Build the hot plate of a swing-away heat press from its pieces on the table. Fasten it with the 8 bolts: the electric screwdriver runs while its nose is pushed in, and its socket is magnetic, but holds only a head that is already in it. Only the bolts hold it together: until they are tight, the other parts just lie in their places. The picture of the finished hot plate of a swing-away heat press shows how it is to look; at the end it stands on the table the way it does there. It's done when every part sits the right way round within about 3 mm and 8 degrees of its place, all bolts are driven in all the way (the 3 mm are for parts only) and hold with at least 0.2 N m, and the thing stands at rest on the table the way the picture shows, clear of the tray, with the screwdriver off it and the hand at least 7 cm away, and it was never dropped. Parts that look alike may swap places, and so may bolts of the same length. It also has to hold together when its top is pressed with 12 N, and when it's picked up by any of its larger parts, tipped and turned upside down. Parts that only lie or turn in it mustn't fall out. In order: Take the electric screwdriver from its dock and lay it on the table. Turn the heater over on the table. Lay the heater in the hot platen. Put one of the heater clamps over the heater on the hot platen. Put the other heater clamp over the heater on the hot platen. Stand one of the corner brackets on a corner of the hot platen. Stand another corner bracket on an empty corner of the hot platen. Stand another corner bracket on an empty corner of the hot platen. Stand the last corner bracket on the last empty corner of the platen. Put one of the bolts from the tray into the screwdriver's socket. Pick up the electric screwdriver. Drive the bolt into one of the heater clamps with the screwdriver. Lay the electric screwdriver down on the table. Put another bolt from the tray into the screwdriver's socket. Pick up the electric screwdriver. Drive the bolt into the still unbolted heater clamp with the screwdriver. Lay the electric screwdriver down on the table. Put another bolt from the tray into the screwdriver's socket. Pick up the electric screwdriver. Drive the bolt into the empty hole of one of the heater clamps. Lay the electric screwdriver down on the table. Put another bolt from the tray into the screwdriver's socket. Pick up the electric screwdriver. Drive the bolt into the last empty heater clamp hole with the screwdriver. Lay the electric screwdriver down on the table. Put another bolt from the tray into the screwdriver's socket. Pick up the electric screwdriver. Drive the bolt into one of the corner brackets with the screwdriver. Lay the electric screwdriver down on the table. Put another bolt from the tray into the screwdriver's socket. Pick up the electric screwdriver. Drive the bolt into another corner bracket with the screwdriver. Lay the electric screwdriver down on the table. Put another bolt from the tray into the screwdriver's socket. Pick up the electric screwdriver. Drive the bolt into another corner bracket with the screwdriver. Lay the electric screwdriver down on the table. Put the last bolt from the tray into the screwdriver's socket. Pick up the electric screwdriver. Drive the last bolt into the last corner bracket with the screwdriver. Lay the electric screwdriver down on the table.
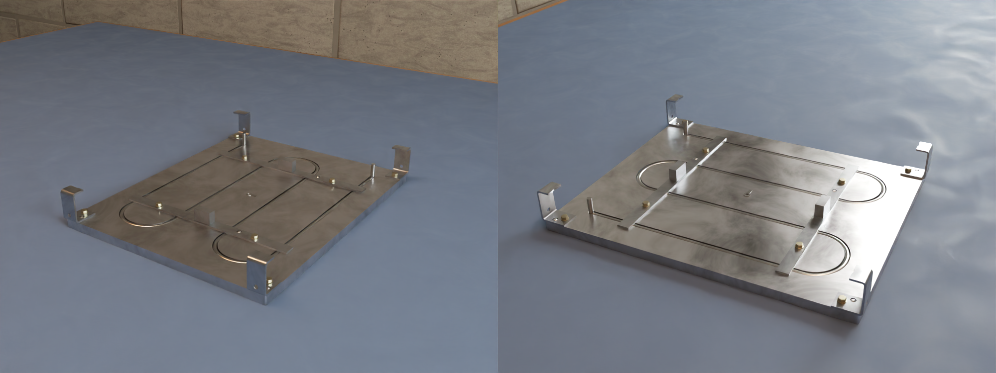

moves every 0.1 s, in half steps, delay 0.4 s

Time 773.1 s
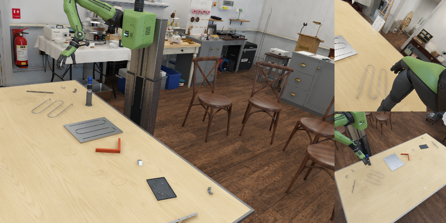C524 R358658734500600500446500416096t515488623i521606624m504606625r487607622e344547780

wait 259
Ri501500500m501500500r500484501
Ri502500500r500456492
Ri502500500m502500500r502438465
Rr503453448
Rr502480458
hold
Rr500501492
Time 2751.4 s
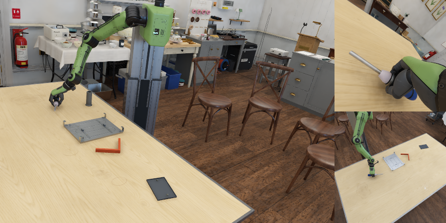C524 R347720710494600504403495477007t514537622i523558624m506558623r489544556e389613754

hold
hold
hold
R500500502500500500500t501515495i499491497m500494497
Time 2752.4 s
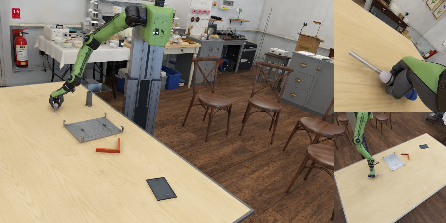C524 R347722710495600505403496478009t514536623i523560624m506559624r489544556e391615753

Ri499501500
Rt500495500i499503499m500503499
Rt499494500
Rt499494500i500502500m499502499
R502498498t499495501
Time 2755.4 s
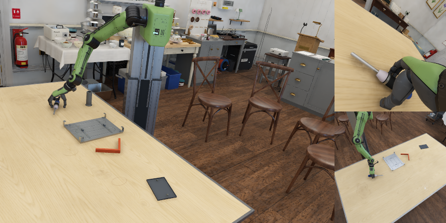C524 R348721712495600504403496478066t514502624i524583625m506583625r490540566e389613755

R500490500
hold
hold
hold
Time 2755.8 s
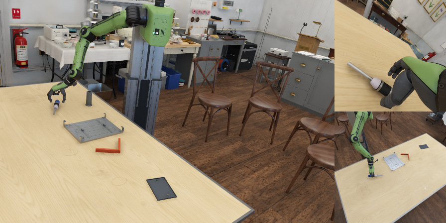C524 R347711711492600502403493476061t515507625i524583625m506583625r490540566e383603756

hold
hold
hold
hold
hold
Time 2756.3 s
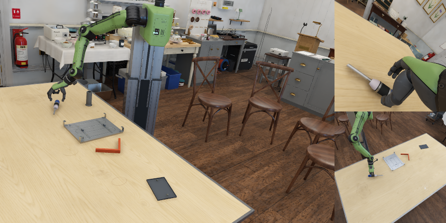C524 R347709711492600502403493476059t515510624i524583625m506583625r490540566e382602756

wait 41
Ri500502500m500499499
Rt500494501i498508501m499485494
Rt500486501i495515501m499467477
Rt500481499i494518499m500465460
Rt500485498i493513497m499478459
Rt500491498i498507498m500492478
Ri498502499m501499490
Rm501500495
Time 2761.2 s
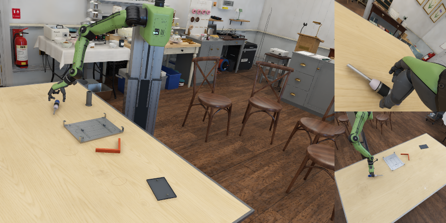C524 R347710711492600502403493476062t515500625i521596627m506557610r490540566e382602756

hold
hold
hold
hold
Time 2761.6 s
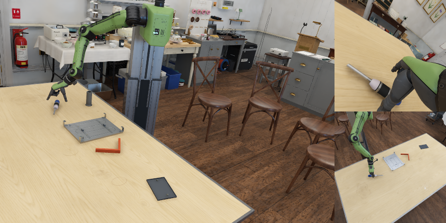C524 R347710711492600502403493476071t515488623i516604624m506544577r490540566e382602756

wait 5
R501496492500498500500t500506502i499493501
R504486474501494504500t500512502i499488501
R510474451505488509500t500511501i500489500
R518464428506484513500t500511499
R527458413506482513500t500508495i500493489
R535456404506484513500t500510489i501489482
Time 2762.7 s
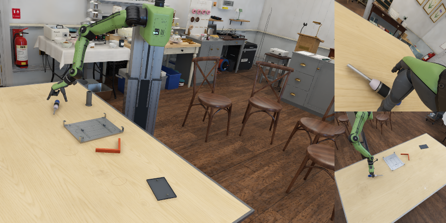C524 R347709711492600502403493476069t515489623i515601625m506544574r490540566e382602755

R541458406504486513500t501512484i501490484
R545458406502490511500t501511487i501491492
R548458409501494508500t501512492i501490498
R554458412499496506500t501510497i502488500
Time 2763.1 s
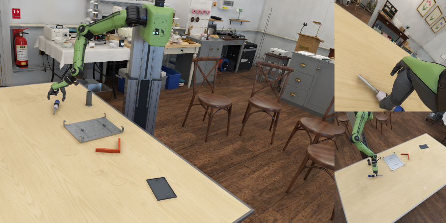C524 R350703697484599504407486466047t515504623i515587624m506544574r490540566e380600750

R557458414t501511499i501488500
R557460414500502502500i501495500
R559460417500504498500i500495500
R562458421501504496500t500505500
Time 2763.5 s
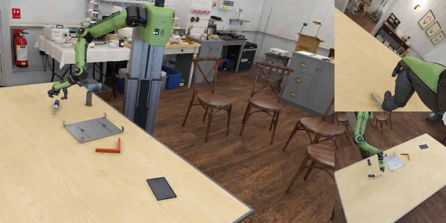C524 R359694678476597505411480458025t516519607i516573608m506544574r490540566e382605742

R565456426501504494500t500498499i501495498
R565454428501504492500t501506496i502489494m500500497r500500498
R562458436504504490500t502514492i504484490r501500497
R549466450503502492500t502517492i503486491m500500497
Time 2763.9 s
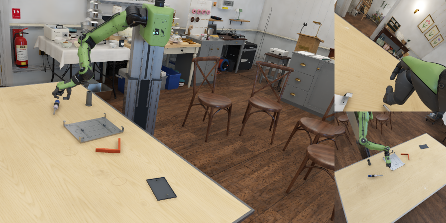C524 R370685660475597505411479459009t517529607i518563608m506544574r490540566e388613734

R534478467501500494500t499495504i498509506m500500503r500500502
R515490486t499495504m500500502
R505498497m500500502
R500500500500500500500m500500501
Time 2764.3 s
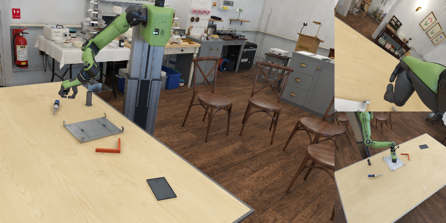C524 R384676645480598507409484461000t518536603i520551602m507544572r490540564e397621722

hold
hold
B501500501
R504498499 B507500508
